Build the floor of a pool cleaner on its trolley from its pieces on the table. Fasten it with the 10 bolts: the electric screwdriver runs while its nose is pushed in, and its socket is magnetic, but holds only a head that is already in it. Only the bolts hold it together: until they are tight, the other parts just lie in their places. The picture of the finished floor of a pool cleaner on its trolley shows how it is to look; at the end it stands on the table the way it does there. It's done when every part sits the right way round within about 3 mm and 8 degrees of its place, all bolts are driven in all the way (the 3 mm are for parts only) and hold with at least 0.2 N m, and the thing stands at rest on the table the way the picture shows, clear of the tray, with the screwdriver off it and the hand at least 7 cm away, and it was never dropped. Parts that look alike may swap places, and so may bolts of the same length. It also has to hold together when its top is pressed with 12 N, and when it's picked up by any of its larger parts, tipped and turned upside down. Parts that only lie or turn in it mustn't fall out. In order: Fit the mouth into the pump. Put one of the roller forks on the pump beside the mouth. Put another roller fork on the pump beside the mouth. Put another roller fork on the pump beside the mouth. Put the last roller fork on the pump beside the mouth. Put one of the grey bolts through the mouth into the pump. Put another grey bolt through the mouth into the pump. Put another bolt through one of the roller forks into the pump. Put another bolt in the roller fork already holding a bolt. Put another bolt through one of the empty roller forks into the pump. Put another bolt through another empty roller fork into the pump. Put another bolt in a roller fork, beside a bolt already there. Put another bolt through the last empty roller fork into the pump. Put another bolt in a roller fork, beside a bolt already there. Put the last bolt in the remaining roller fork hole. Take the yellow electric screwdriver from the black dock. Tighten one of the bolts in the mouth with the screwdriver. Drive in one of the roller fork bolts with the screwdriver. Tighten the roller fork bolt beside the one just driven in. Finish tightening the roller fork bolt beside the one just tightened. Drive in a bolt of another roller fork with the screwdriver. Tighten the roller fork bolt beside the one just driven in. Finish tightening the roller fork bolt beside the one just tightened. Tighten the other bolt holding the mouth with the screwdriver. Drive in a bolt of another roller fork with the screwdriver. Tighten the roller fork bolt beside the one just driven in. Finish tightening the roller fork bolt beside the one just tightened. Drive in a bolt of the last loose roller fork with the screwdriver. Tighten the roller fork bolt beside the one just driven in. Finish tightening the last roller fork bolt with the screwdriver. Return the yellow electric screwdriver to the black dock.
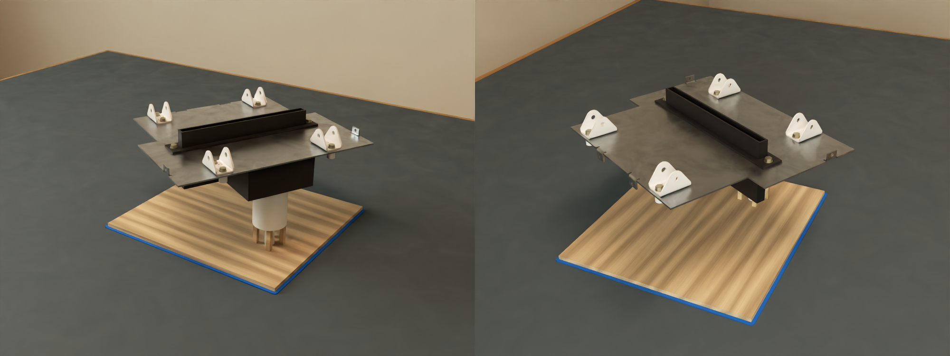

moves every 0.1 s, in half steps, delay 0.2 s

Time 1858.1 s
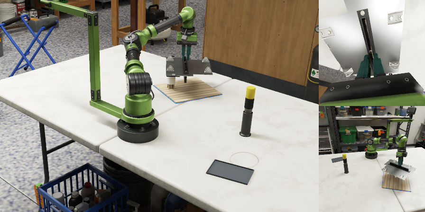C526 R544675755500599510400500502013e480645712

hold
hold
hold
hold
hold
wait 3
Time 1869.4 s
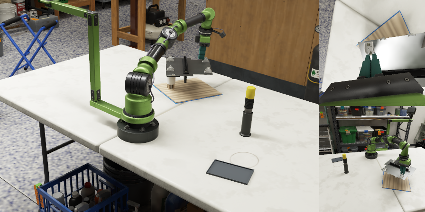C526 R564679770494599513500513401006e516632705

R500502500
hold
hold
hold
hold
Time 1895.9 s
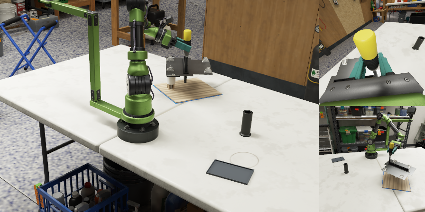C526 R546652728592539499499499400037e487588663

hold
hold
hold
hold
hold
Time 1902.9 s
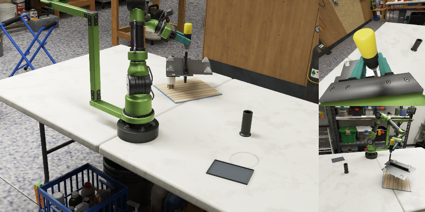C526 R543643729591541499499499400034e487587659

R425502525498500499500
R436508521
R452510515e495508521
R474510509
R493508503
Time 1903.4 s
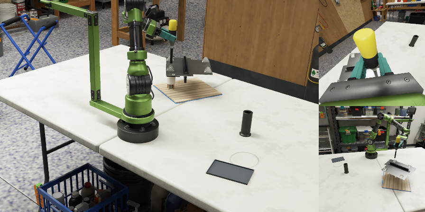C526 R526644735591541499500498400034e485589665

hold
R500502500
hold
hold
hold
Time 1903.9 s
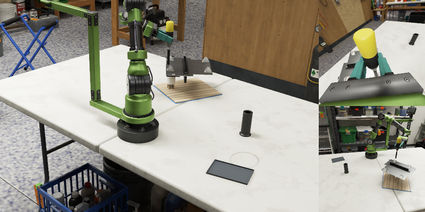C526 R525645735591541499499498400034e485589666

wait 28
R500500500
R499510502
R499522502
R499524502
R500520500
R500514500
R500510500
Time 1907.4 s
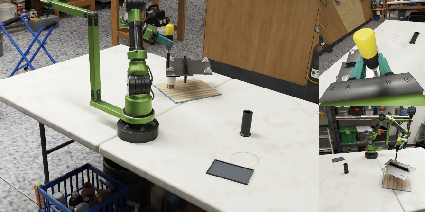C526 R525650735591541499499498400034e485590668

R500506500
R498506499
R498510499
R498512499
R498512499
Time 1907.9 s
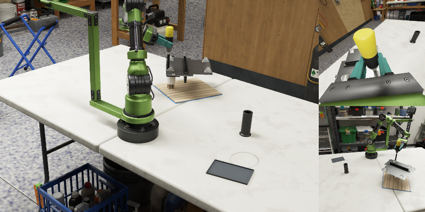C526 R525651735591540499499499400034e485591669

R498512499
R500514500
R500512500
hold
hold
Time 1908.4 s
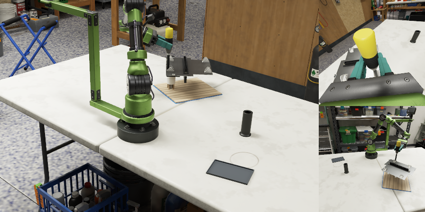C526 R525653735592540499499498400034e484591669

hold
hold
hold
hold
hold
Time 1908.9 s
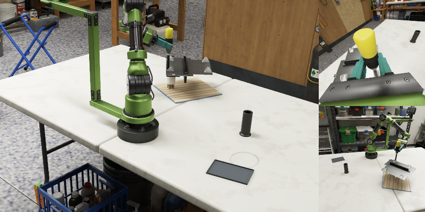C526 R525653735592540499499498400034e484591670

hold
hold
hold
hold
hold
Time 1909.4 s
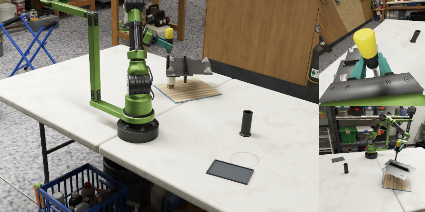C526 R525653735592540499499498400034e484591670

R498500499
R498496499
hold
hold
R500502500
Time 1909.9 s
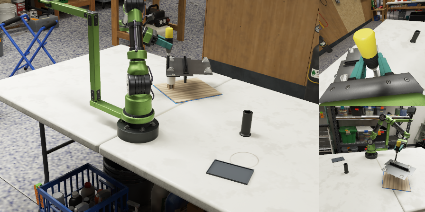C526 R525652735592540499499499400034e484591669

hold
hold
hold
hold
hold
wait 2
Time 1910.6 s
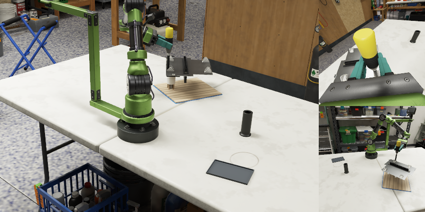C526 R525652735592540499499498400034e484591669

hold
hold
hold
hold
hold
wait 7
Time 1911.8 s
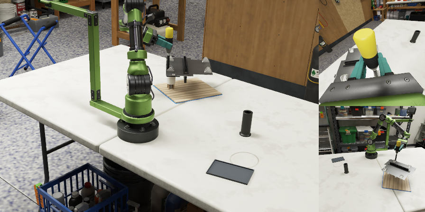C526 R525652735592540499499498400034e484591669

hold
hold
hold
hold
hold
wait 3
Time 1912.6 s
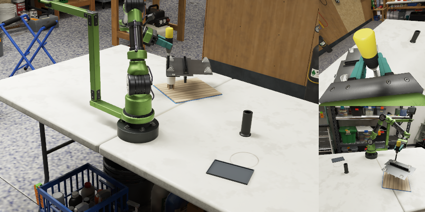C526 R525652735592540499499498400034e484591669

hold
R498488499
R500470500
R503444500
R507428497
R510428497
R512440497501500498500
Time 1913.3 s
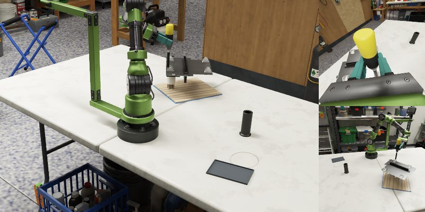C526 R525644735591541499499498400034e485589665

R514470498
R517504497501500498500
R517536497501500498500
R513552499501500498500
R507546500
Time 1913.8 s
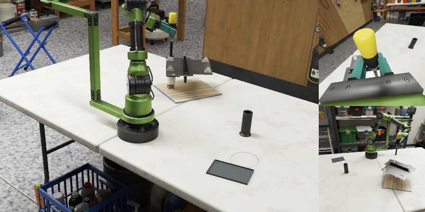C526 R529637734591540499500499400034e486588662

R503528500
R500512500
R500504500
hold
hold
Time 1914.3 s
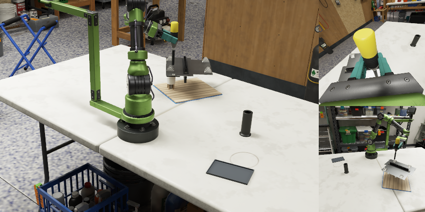C526 R530646734592540499500500400034e486589665

hold
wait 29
R500504500
R502516501
R502522501
R500520500
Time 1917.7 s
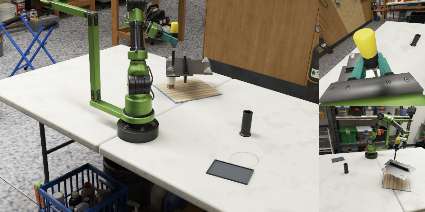C526 R531647734592540499500500400034e486589665

R499516502
R499510502
R500506500
R500504500
R499506502
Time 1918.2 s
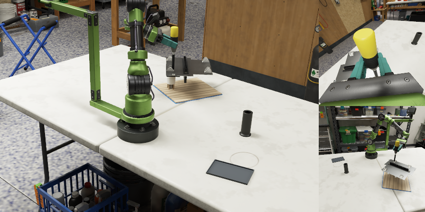C526 R531651734592540499500499400034e486590667

R499508502
R499510502
R499510502
R500512500
R500514500
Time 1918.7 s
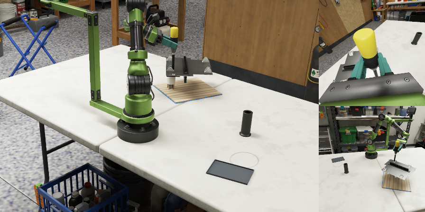C526 R530652735592539499500499400034e486590668

R500512500
hold
hold
hold
hold
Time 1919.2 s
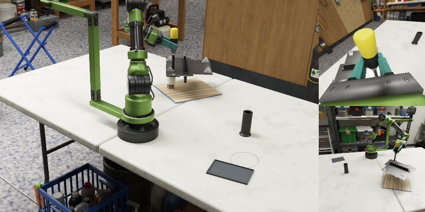C526 R530653735592539499500499400034e486591669

hold
hold
hold
hold
hold
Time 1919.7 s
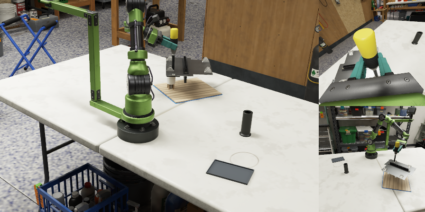C526 R530653735592539499500499400034e486591669

R500508500
hold
R500508500
hold
R500508500
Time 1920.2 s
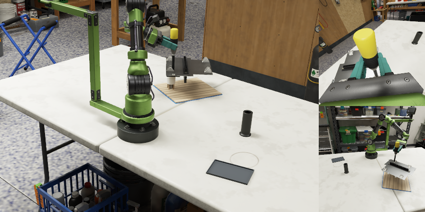C526 R531653735592540499500499400034e486591669

hold
R500508500
hold
R500508500
R500510500
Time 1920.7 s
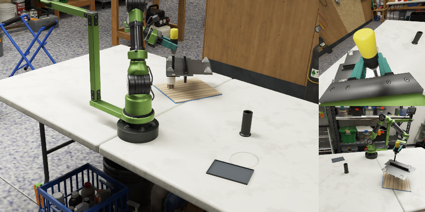C526 R531653735592540499500499400034e486591669

hold
hold
hold
hold
R500510500
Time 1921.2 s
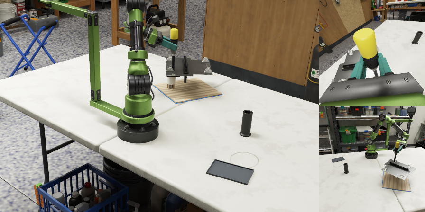C526 R530654735592539499500499400034e486591669

hold
hold
hold
hold
hold
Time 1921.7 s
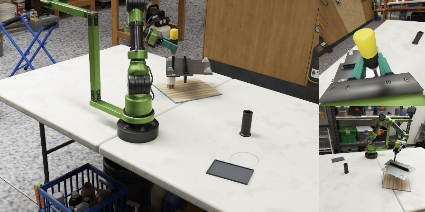C526 R531654735592539500500499400034e486591669

hold
hold
hold
hold
hold
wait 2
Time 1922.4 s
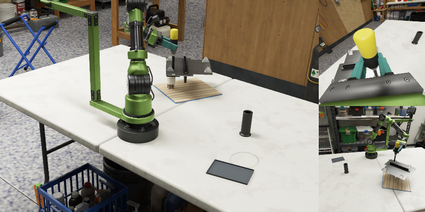C526 R531654735592539499499499400034e486591669

hold
hold
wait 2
R500498500
R500478500
R498454499
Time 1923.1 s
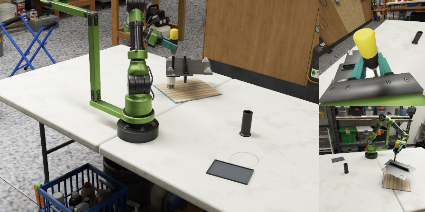C526 R531653735592540499500499400034e486591669

R494428501
R490420500
R487428501
R486456500
R483490500
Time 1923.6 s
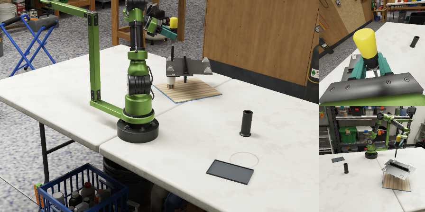C526 R529637735591540499500500400034e486588662

R483524500
R486550500
R490550500
R494534501
R498516499
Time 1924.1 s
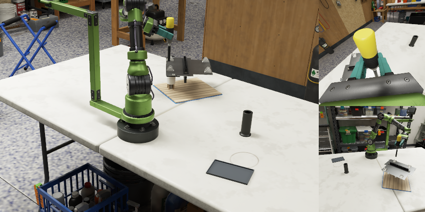C526 R525644735592540500500500400034e485589665

hold
R500500500
hold
hold
hold
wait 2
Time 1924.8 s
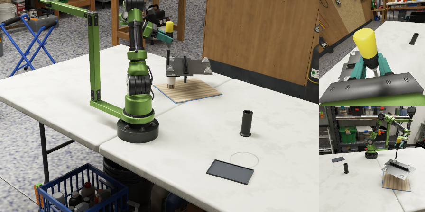C526 R525645735592540499500500400034e485589666

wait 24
R500502500
R500512500
R500522500
R502522501
R502518501
R500512500
R497508500
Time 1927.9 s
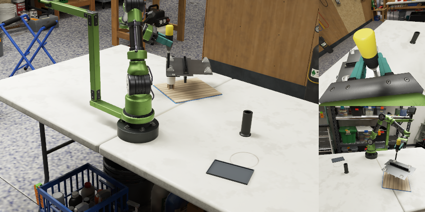C526 R525650735592540499499500400034e485590668

R497506500
R497506500
R497506500
R500508500
R500510500
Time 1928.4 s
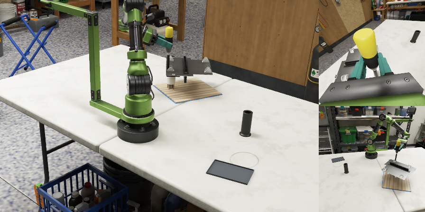C526 R524652735592539499500499400034e484591669

R500510500
hold
hold
hold
hold
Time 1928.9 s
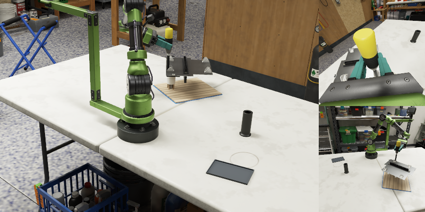C526 R525653735592540499500499400034e484591669

R500504500
hold
hold
R500504500
R500506500
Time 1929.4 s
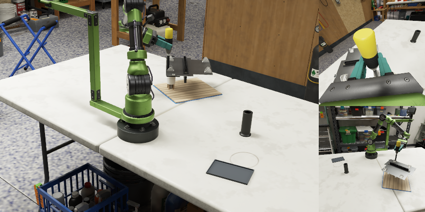C526 R525653735592540499500499400034e484591669

R500508500
R500508500
R500508500
R500508500
R500508500
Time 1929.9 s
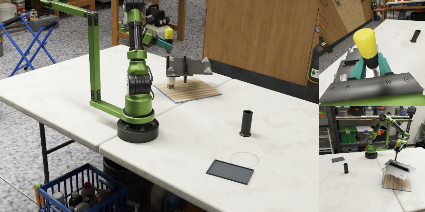C526 R525654735592540499500499400034e484591670

R500510500
hold
hold
hold
hold
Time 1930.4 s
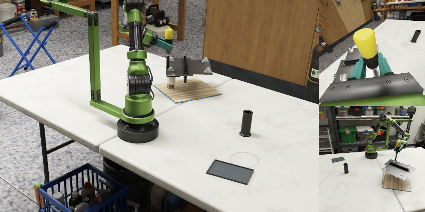C526 R525654735592539499500499400034e484591670

hold
hold
hold
hold
hold
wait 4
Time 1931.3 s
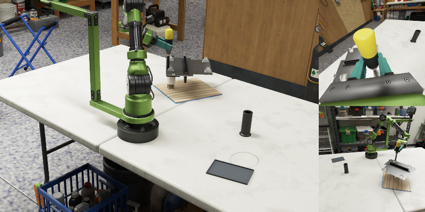C526 R524654735592539499500499400034e484591670

hold
hold
hold
hold
hold
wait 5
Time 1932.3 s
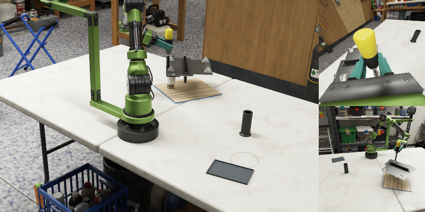C526 R524654735592539499500499400034e484591670

hold
hold
hold
hold
hold
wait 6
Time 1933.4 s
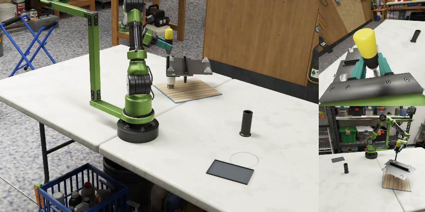C526 R524654735592539499500499400034e484591670

hold
R500496500
R500478500
R500456503
R500438507
R506450526
R513472554
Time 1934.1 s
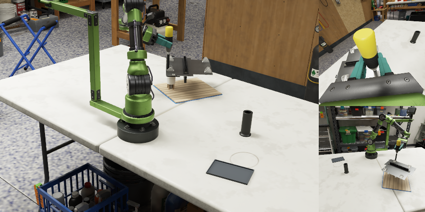C526 R524646736592540499500499400034e485590666

R517490576
R519496587
R520502593
R520506593
R518508584
